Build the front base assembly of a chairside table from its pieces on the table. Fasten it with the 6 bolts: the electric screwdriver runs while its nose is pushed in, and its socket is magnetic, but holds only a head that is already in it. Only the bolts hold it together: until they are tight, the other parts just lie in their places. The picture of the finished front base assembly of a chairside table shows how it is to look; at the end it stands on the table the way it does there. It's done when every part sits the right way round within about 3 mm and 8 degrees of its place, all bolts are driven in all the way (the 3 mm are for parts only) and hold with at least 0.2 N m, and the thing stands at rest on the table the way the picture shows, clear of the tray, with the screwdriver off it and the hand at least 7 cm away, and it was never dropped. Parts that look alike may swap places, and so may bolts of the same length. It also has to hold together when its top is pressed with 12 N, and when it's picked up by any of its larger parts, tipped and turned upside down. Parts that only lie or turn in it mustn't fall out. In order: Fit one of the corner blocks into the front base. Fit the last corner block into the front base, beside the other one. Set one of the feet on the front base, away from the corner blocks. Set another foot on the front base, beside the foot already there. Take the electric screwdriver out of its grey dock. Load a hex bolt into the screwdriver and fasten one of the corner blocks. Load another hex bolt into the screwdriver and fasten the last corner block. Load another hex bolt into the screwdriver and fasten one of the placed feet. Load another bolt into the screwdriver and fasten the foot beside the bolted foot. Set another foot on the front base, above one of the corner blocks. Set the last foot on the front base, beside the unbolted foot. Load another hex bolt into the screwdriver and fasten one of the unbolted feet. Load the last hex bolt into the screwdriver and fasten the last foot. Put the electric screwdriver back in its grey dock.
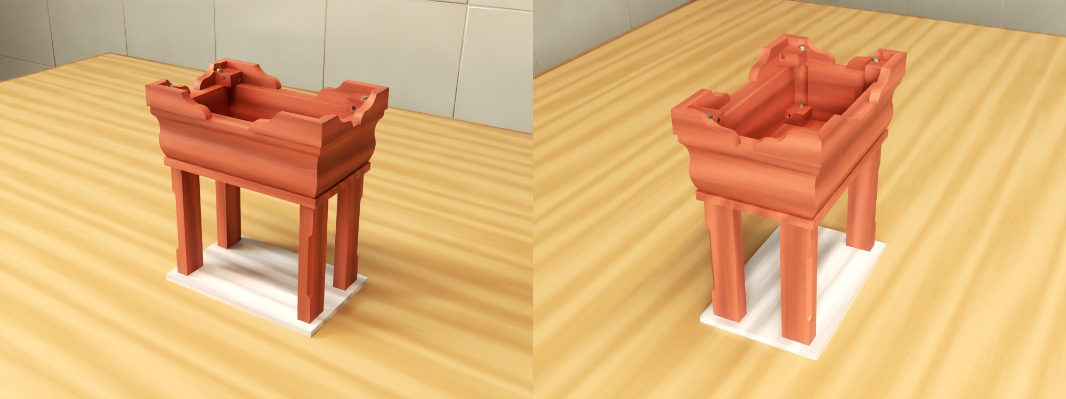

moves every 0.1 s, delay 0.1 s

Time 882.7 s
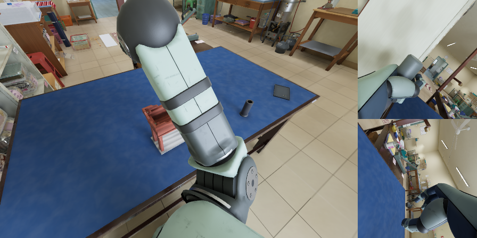C548 R487572412546580537493462592027t512512604i512566605m505536562r492534555e490519309 L346538238539495592592503462000t529445586i517467556m505468555r492470551e413547149 E443548

R498497511502497500500
hold
hold
hold
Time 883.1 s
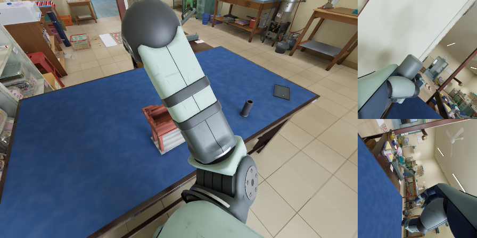C548 R485571418544579543487458590027t512512604i512566605m505536562r492534555e490520312 L346538238539495592592503462000t529445585i517467556m505468555r492470551e413547149 E443548

hold
hold
R501497500 L502496500
R501491500e498493502 L502490500t499499500e498492502
R502483500e498484502 L503481500e498482502
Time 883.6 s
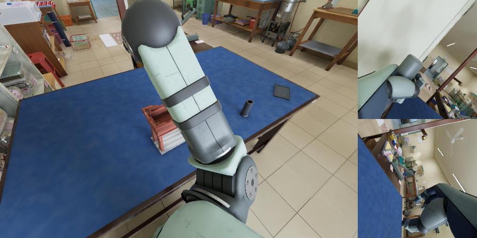C548 R485570417544579543487458590027t512512604i512566605m505536562r492534555e490520312 L346537238538495592592503462000t529445585i517467556m505468555r492470551e413547149 E443548

R503477500e498478502 L503475500e499475502
R503475500e498476502 L503473500e498474503
R501476500e498477502 L502474500e498475502
R501481500e497480502 L502480500e498479502
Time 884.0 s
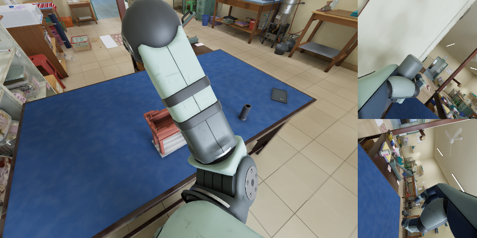C548 R485570418544579543487458590027t512512604i512566605m505536562r492534555e490520312 L346537238539495592592503462000t529445586i517467556m505468555r492470551e413546149 E443548

R502489500 L502488500
hold
hold
R501498500
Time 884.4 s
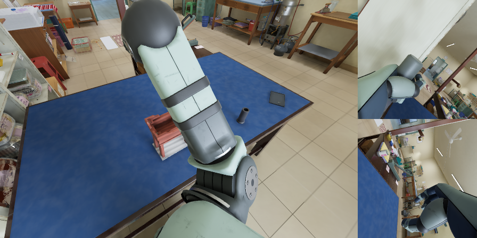C548 R485570418544579543487458590027t512512604i512566605m505536562r492534555e490520312 L346537238538495592592503462000t529445586i517467556m505468555r492470551e413546149 E443548

hold
hold
L502498500
B499498498
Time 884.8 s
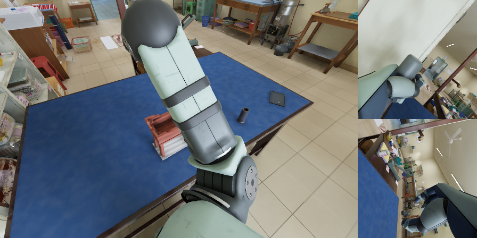C548 R485570418544579543487458590027t512512604i512566605m505536562r492534555e490520312 L346537238539495592592503462000t529445586i517467556m505468555r492470551e413546149 E443548

B494491491
B487479481
Rt500501500 B479467469
B473459461
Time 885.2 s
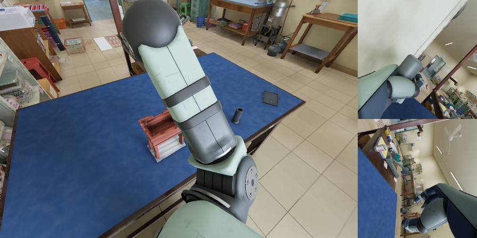C548 R486569418545578543487458590027t512512604i512566605m505536562r492534555e490520312 L347538238539494592592502462000t529445586i517467556m505468555r492470551e415546148 E443548

Lt500498499 B470454456
Lr499492493 B470454456
B472458460
B477466467
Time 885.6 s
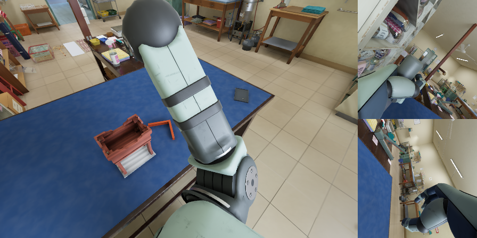C548 R485571417544579543488458590026t512512604i512566605m505536562r492534555e485520309 L346536238539495592592503461000t529445586i517467556m505468555r492470550e411546145 E443548

B485477477
B493489489
Lt499498498r499491494 B497492493
B495483486
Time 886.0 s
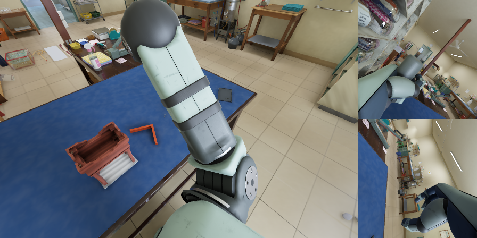C548 R484570417544579543487458590026t512512604i512566605m505536562r492534555e488520310 L345536237538495592592503462000t529445586i517467556m505468555r492470550e411546148 E443548

B489469475
B484457466
B482449460
B481447457
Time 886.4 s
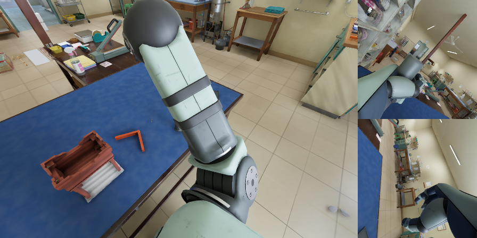C548 R486570418545579543488458590026t512512604i512566605m505536562r492534555e488520311 L347537239539495592592503461000t529445585i517467556m505468555r492470550e414546146 E443548

Lt500499499 B481450459
B484457465
B488467474
Lr500491495 B493481484
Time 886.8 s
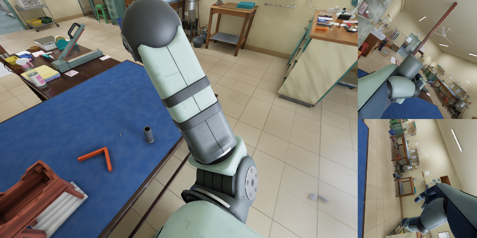C548 R485570417544579543488458590026t512512604i512566605m505536562r492534555e487520309 L346536237538495592592503462000t529445585i517467556m505468555r492470550e412546145 E443548

hold
Lt499499500
hold
hold
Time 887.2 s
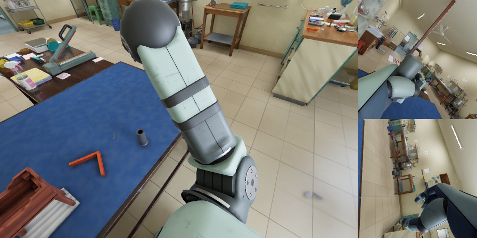C548 R484570417544579543487458590026t512512604i512566605m505536562r492534555e490520311 L346537237538495592592503462000t529445585i517467556m505468556r492470551e413547149 E443548

hold
Lr499492494
hold
hold
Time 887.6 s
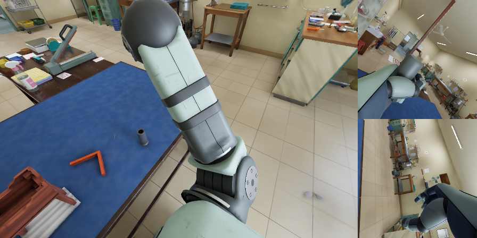C548 R485570417544579543488458590026t512512604i512566605m505536562r492534555e490520311 L346537238539495592592503462000t529445586i517467556m505468556r492470551e413546148 E443548

hold
hold
Lm501493492
hold
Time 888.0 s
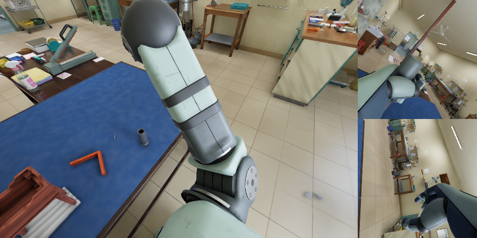C548 R485570418544579543487458590026t512512604i512566605m505536562r492534555e490520312 L346537238539495592592503462000t529445586i517467556m505468555r492470551e414546149 E443548

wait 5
Lm500493492
Lr499492493
hold
hold
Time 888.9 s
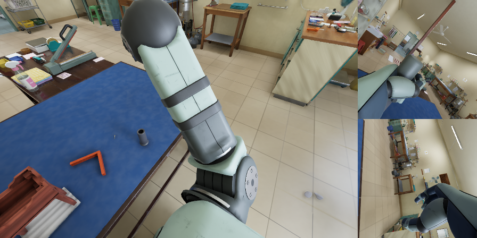C548 R485570417544579543487458590026t512512604i512566605m505536562r492534555e490520311 L346537238539495592592503462000t529445586i517467556m505468555r492470551e413546149 E443548

Lm500493492
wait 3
Lr500491494
Lm499493492
Lt500498499
hold
hold
Lr499491495
Lt499498499m501493492
hold
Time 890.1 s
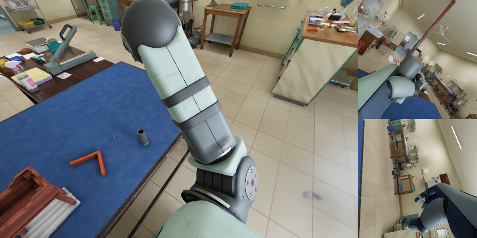C548 R485570417544579543487458590026t512512604i512566605m505536562r492534555e490520312 L346537238539495592592503462000t529445586i517467556m504468555r492470550e413546149 E443548

hold
hold
hold
Lr499492494
hold
Lt499498498
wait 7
Lt499499500
hold
Lm500493492
hold
hold
hold
L504499501t500499499
L507499505
L511499510
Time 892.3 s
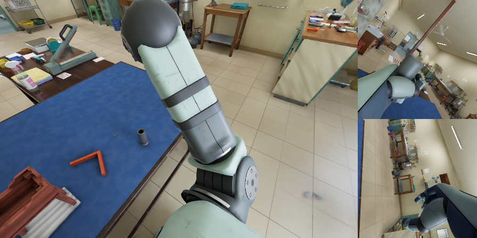C548 R485570417544579543487458590026t512512604i512566605m505536562r492534555e490520312 L346537238539495592592503462000t529445586i517467556m505468555r492470551e414546149 E443548

L515499515
L519500520
L523500525499501500500
L527501530499502500500r500492493
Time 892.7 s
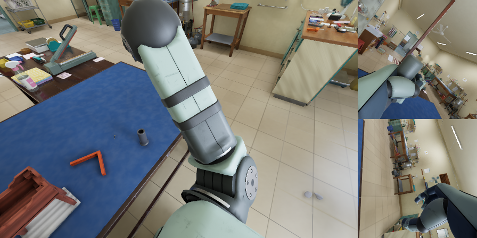C548 R485570418544579543487458590026t512512604i512566605m505536562r492534555e490520312 L352537244539495592592503462000t529445585i517467556m505468555r492470551e415544149 E443548

L530501534500502501500t499498499
L532501537
L532501536500501500500
L532500535499502500500m500493493
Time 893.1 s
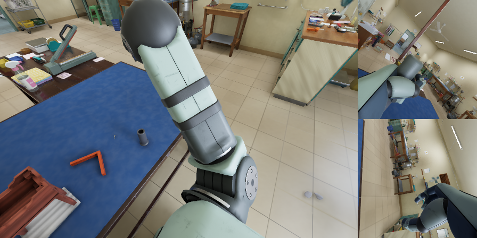C548 R485570417544579543487458590026t512512604i512566605m505536562r492534555e490520311 L364539259541495591591503459000t529445585i517467556m505468555r492470550e415539153 E443548

L532501535499502500500r499491494
L532503535500502500500
L532502535500502501500
L532501534500502501500
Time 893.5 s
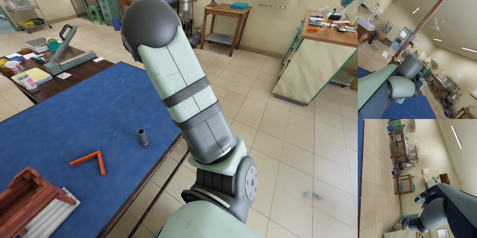C548 R485570417544579543487458590026t512512604i512566605m505536562r492534555e490520311 L377540275543495590590503457000t529445585i517467556m505468556r492470550e414534161 E443548

L532501533500502500500
L532502534499502500500
L532502535
L532503535500501500500r499491495
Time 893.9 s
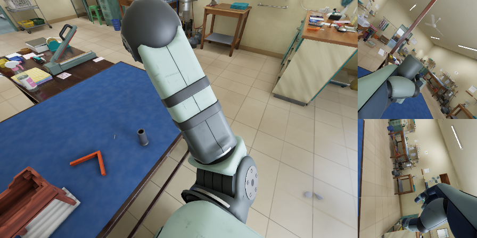C548 R485570417544579543487458590026t512512604i512566605m505536562r492534555e490520311 L390541291546495588589503454000t529445585i517467556m505468556r492470550e413529173 E443548

L532503534500502500500
L531503534500502501500
L532503534500502501500
L531505532
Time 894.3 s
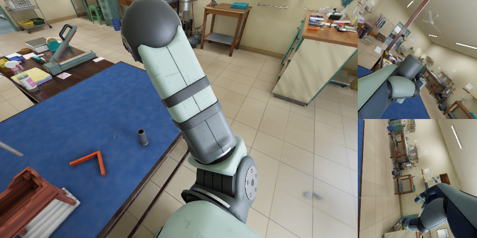C548 R485570417544579543487458590026t512512604i512566605m505536562r492534555e490520311 L404543307549495587587503451000t529445585i517467556m505467556r492470551e414526188 E443548

L527506529500501500500
L522507525m500493492
L516505518
L510504510
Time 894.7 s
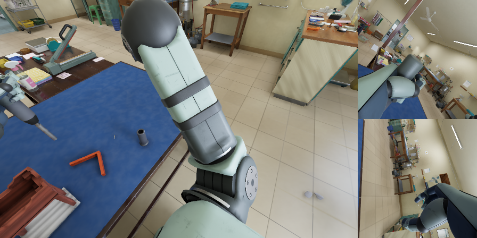C548 R485570417544579543487458590026t512512604i512566605m505536562r492534555e490520311 L415546320550494586586503450000t529445585i517467556m505467556r492470551e417525202 E443548

L504501503r500492494
hold
hold
hold
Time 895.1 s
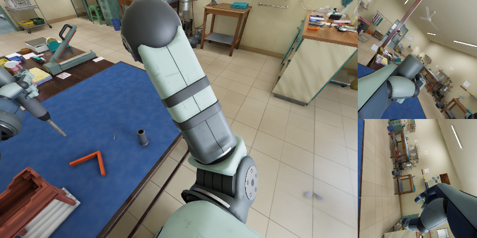C548 R485570417544579543487458590026t512512604i512566605m505536562r492534555e490520311 L418547324550494586586503450000t529445585i517467556m504467556r492470551e417525205 E443548

Lr499492494
hold
hold
hold
hold
Lt500499499
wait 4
Lm500494491
hold
